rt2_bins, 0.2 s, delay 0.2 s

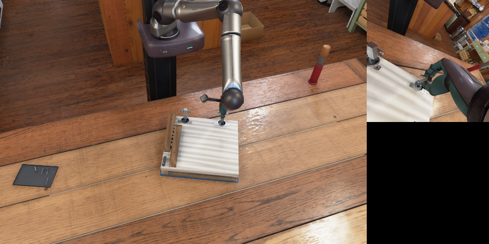R 512 123 100, -3 0 -100, -91 42 3, 9, tips 16 37 123, 23 60 125, 6 61 124, -10 43 56, -22 41 51. Base. Camera 1362 -338 1087, -64 21 -74, 31 95 1

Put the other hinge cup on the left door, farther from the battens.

0 128 127 128 129 130 136 255 128 128 128 128 128 128 128 128 128 128 128 128 128 128 128 128 128 128
